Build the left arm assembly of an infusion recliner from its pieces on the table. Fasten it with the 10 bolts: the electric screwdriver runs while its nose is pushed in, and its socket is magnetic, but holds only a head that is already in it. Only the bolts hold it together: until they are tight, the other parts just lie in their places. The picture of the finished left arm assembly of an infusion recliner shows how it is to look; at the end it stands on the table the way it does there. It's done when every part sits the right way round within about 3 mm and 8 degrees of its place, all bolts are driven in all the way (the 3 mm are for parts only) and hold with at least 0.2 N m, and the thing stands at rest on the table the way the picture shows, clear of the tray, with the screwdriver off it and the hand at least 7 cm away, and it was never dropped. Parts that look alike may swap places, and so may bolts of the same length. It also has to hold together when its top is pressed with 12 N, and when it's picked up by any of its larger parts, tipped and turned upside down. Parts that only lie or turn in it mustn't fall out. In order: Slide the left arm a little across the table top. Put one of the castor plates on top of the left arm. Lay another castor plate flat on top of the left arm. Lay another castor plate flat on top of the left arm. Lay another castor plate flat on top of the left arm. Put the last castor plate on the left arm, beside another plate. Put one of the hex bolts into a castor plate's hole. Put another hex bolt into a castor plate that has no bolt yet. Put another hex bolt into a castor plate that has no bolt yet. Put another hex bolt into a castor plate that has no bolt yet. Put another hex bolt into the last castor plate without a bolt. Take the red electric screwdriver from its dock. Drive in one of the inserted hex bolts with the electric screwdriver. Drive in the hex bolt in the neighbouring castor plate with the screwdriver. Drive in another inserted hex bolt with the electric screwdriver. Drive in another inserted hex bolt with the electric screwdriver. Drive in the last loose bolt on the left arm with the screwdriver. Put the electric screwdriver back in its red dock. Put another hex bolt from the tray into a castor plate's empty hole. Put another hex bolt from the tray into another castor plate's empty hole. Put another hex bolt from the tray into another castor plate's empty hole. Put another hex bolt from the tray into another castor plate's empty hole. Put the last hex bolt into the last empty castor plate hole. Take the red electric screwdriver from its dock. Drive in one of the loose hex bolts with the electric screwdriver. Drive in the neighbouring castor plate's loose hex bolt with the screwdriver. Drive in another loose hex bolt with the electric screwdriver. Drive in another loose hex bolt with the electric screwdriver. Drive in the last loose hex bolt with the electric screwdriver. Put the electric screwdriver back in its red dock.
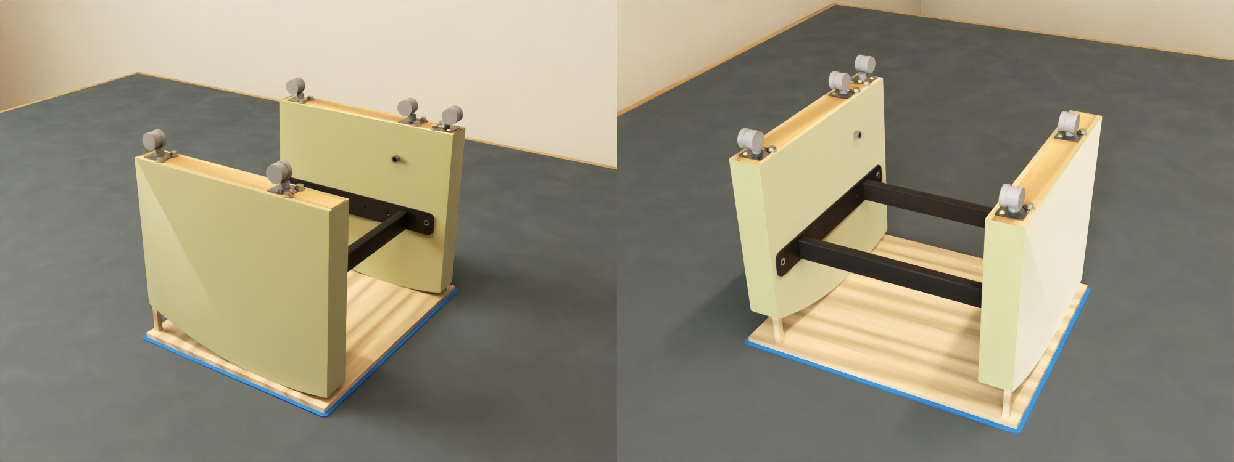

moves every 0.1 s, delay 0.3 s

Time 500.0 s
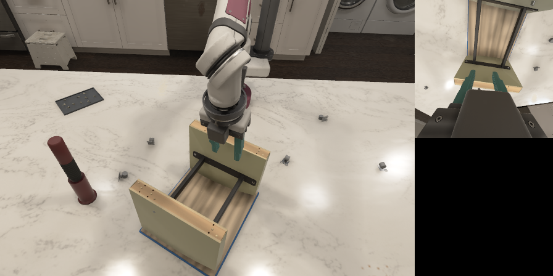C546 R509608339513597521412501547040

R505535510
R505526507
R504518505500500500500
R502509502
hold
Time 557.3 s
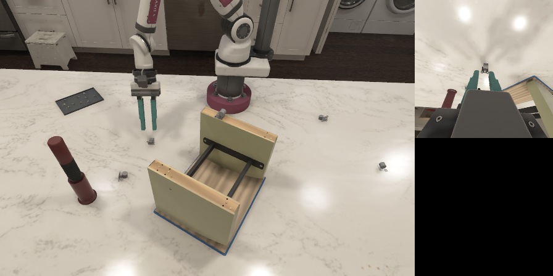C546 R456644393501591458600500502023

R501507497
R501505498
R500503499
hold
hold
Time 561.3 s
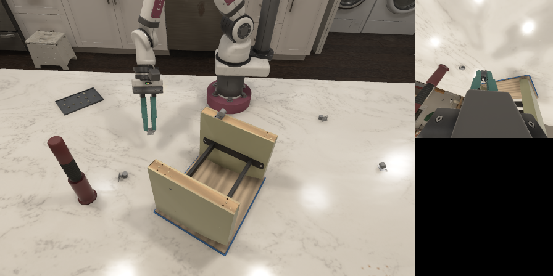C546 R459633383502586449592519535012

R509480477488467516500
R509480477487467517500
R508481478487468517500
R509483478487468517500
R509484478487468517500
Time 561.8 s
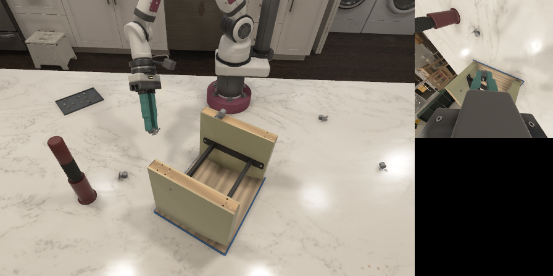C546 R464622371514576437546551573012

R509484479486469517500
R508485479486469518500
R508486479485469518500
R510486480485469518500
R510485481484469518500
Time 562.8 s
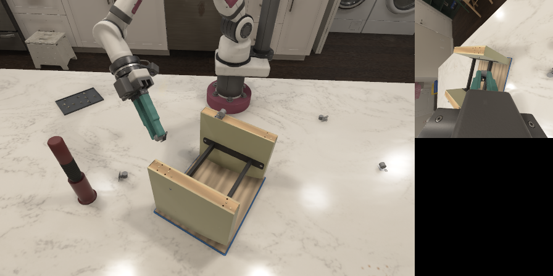C546 R474605348546563437430569518012

R509490477482470516500
R510491479482470515500
R510493480481471515500
R509497480481472514500
R507505483484476511500
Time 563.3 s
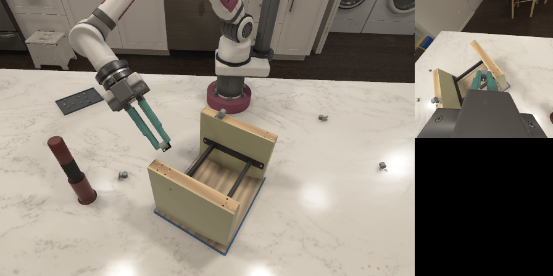C546 R478598336559562449420539455012

R506513488488482508500
R503515492493490505500
R501513495
R500508498
hold
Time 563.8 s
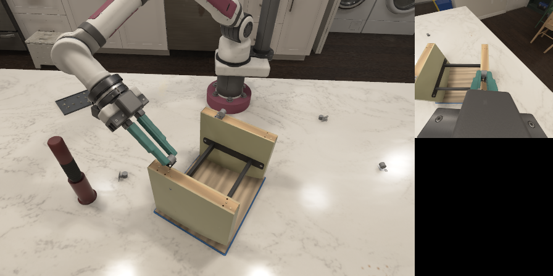C546 R482599327567563461446504416012

hold
hold
hold
hold
hold
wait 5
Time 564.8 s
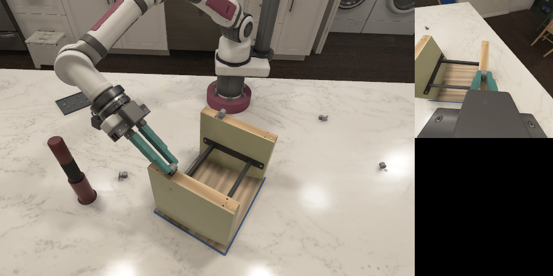C546 R483603326566564461449501414012

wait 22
R500502500500500501500
R500503501
R500503501501500502500
R500503501501500502500
R500503500
hold
R499501500
hold
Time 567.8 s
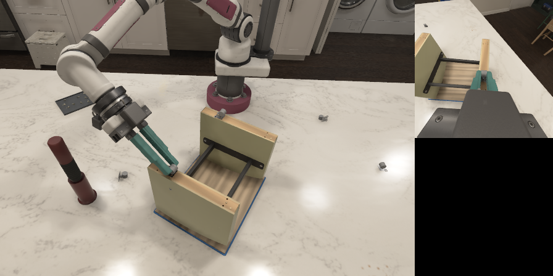C546 R483604326565566462449501414012

R499501500
hold
R500501500
R500501500
R500502500
R499502500
hold
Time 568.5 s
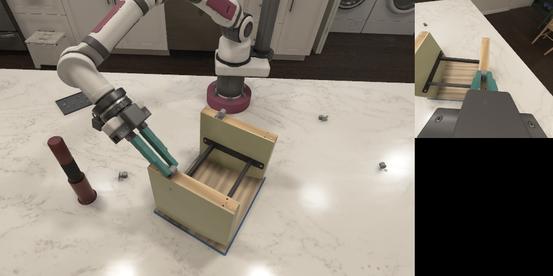C546 R482605326565566462449501414012

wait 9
R499501501500500501515
R499501501500500501508
hold
hold
R499499500
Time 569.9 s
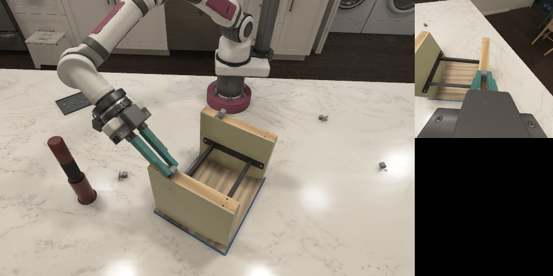C546 R483605326565565461449500414012

R498496500
R497492502500500500517
R496486504
R495483504
R495486503
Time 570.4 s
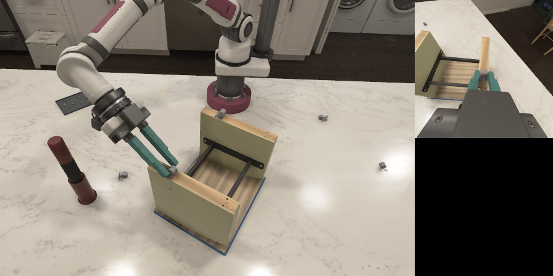C546 R482605326565566462449500414020

R496491502
R498495501
hold
hold
hold
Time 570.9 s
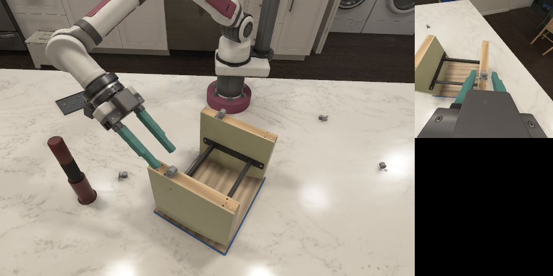C546 R479598328565566461449500414037

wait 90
R498495501501501500500
R495491502502502500500
R490491505507506500500
R486495509514511500500
R483503513520518499500
R483510514523523499500
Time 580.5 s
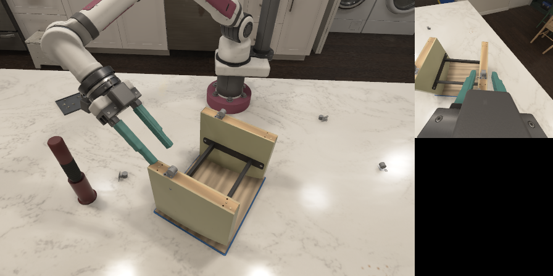C546 R478595329564567462447503415037

R483514515524525500500
R483516515524525501489
R483517514523527502500
R484517513522528503500
R483517514521529503500
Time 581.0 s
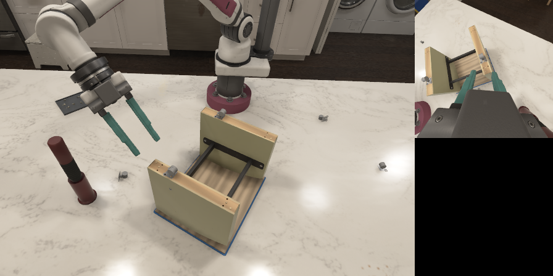C546 R469599336552579468420531448037

R482518514519529503500
R482519514517530504500
R482519514516531505500
R483519514515531506500
R482520514513531506500
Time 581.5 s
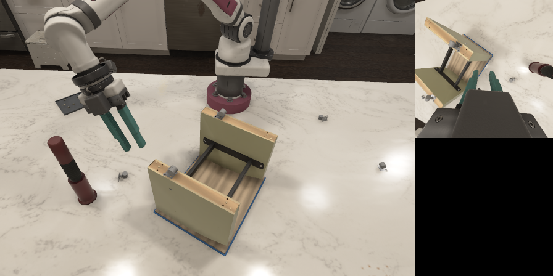C546 R460608344534591478407537509026

R481522514511531506500
R481525515509531507500
R483529514507531508500
R484532513506530507500
R488534510504523506500
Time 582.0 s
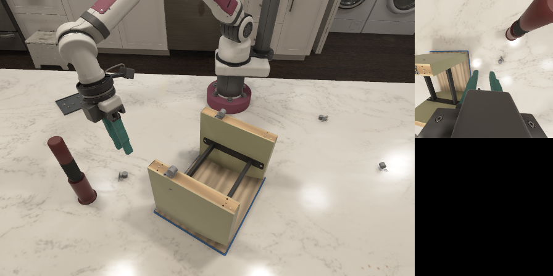C546 R450620351515598487427520566026

R492533506502516504500
R496526503501509503500
R498517502
R500509501
R500503500
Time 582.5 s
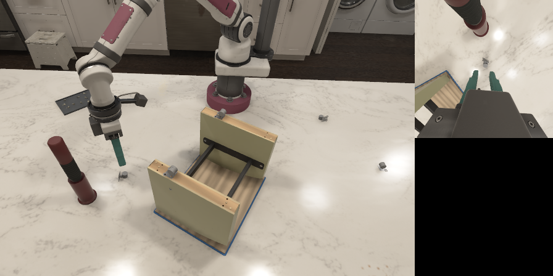C546 R443637357501600492460508591026

hold
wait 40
R500501500
R501503500
R501507501
R501513501
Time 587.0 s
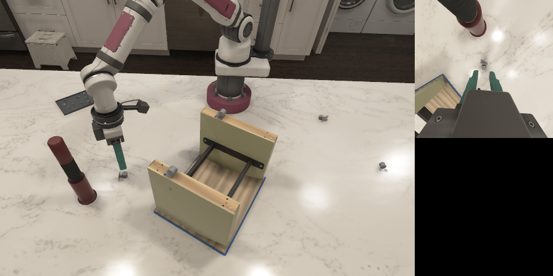C546 R443640357500600492460507592026

R502518501500499500500
R502520501
R502519501
R501513500
R501508499
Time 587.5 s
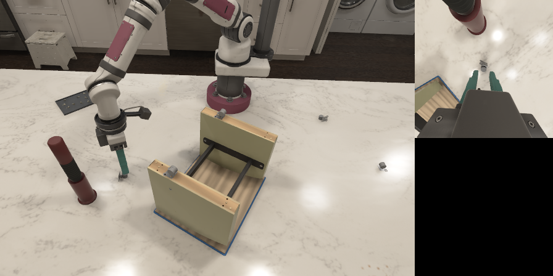C546 R444647357500600492460507591026

R501505499
R500503499
hold
hold
R500500500500500500474
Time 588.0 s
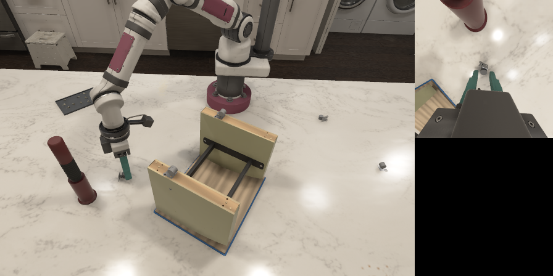C546 R445652357500600492460507591026

hold
hold
hold
hold
hold
hold
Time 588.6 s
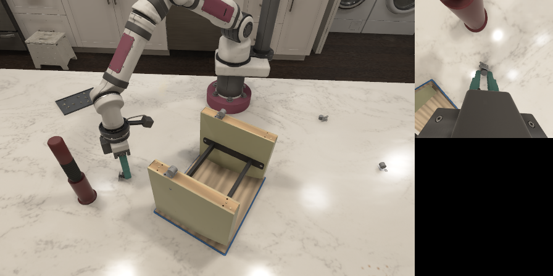C546 R444652357500600492460507591015

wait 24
R500496499
R501489499
R502480500501497499500
R505471501503494499500
R509463502507489499500
R514457504511484499500
R520457505515479498500
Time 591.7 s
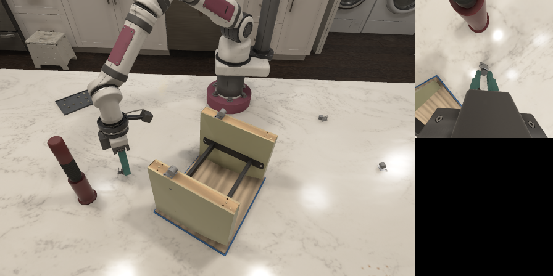C546 R445646357500600493457506590014

R523460506517475498500
R524464506519473499500
R525468505520472500500
R525471505521471500500
R525473505521470501500
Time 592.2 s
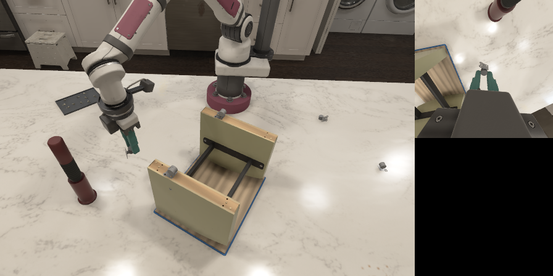C546 R454624359500599516428489568014

R525476505521470502500
R524478503522470503500
R524479502522470504500
R524480503522470505500
R524482503521469506500
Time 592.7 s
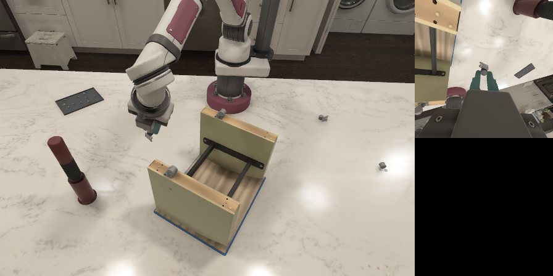C546 R467610362481587546405471514014

R524484501521470507500
R525486501520470508500
R525488501519470509500
R525488500518470510500
R526488498518471511500
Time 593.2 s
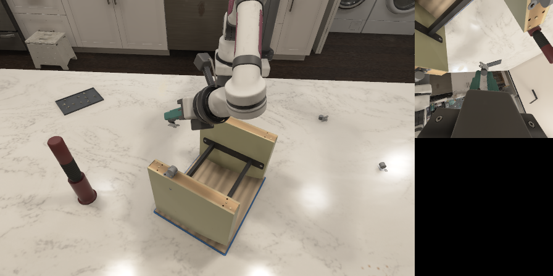C546 R480600362443562554419469450014

R528489496517471512500
R529489496516470513500
R529490496514470514500
R529493495513470514500
R530495494512470515500
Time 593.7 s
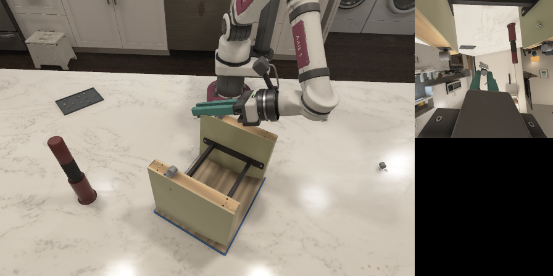C546 R494593361409532526467481408014

R531495493511470515500
R533496494509469515500
R535497495508469515500
R537500495507469515500
R538503495505468515500
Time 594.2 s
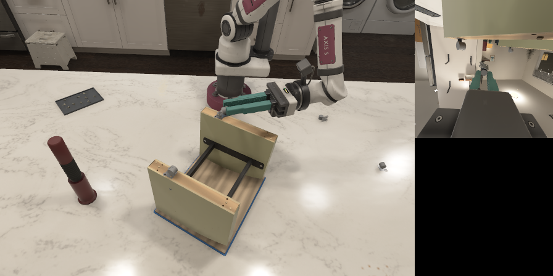C546 R511589358403505475526503403014

R538507494504468514500
R537511494503470513500
R529516496502476510500
R519520498501484506500
R509518499501492502500
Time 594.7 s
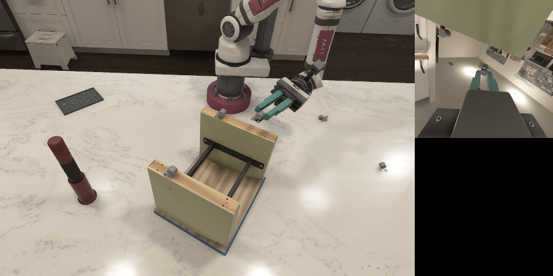C546 R531591355436487424571526435014

R502514500
R500508500500500500500
R499503500
hold
R500500500
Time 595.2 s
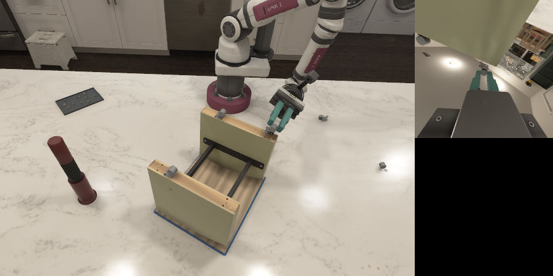C546 R538599354454484413581533451014

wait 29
R500501500
R500502499
R501502499
R501503500
R501504500500499501500
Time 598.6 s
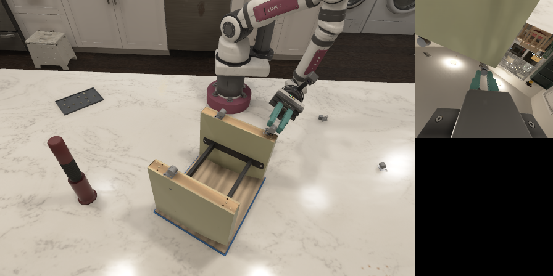C546 R538600354454484413581533451014

R501503500
R501502500
hold
R500501500
R500501500
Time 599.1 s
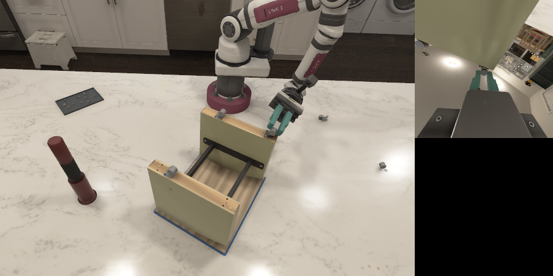C546 R539601354455483413581534451014

hold
R500501500
R500502499
hold
R500502500
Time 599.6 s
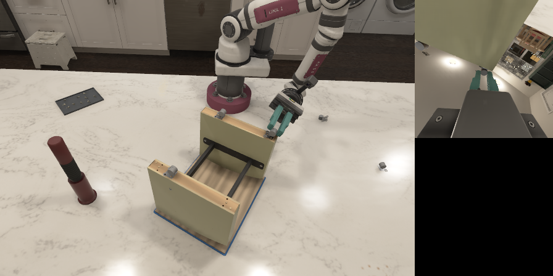C546 R539602354454483413581534451014

hold
R499502499
R499502499
hold
hold
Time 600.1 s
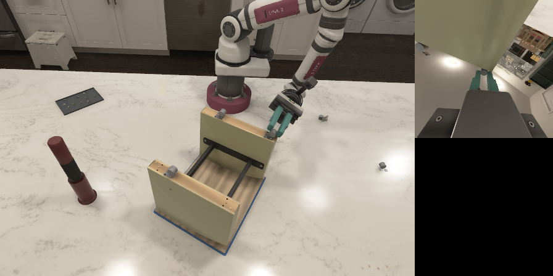C546 R539603354454483413581534451014

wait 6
R499501499
R499501499501501500514
R499500499501501500508
hold
hold
hold
hold
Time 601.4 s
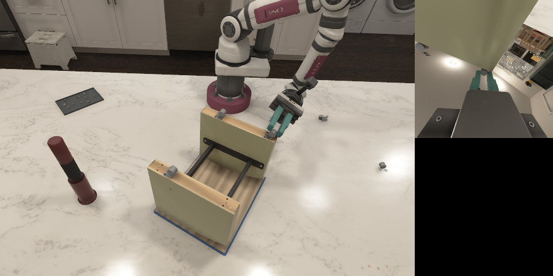C546 R539603354454483413580534451014

hold
R502499502
R504496505500500500517
R507493508
R509490510
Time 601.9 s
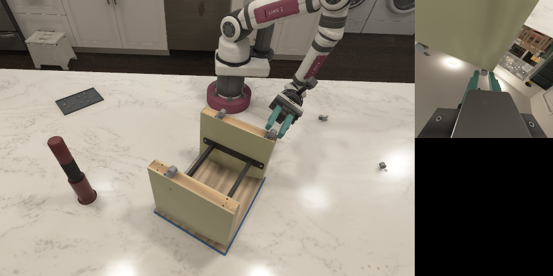C546 R539603353454483413580534451022

R509491510
R508493508
R505496504
hold
hold
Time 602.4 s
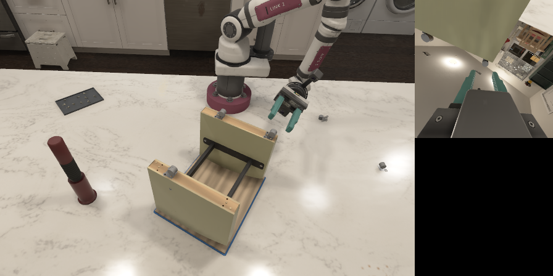C546 R543599358454484413580534451039

hold
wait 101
R502497502
R505494504500499500500
R511488506
R518482508500498499500
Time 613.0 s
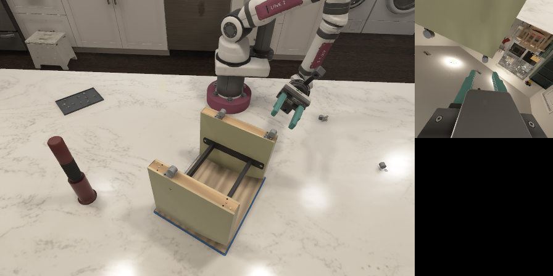C546 R544598359454483413580534451039

R529482512502495497500
R539485517503493495500
R544492522504492493500
R545499525505490493486
R541505528506489492500
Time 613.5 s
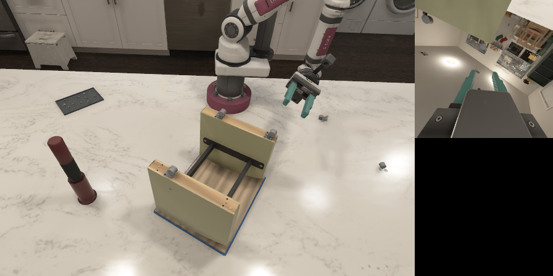C546 R552591363457486411583533455039

R537510532507489492500
R534515536508490492500
R532519540509490492500
R529522541510490491500
R528524541511491491500
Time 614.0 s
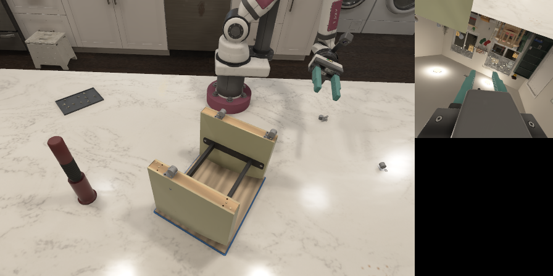C546 R575591377472500404593524473039

R526526541511491492500
R522527543512491492500
R517529543513491492500
R513532542514491492500
R510535541515492492500
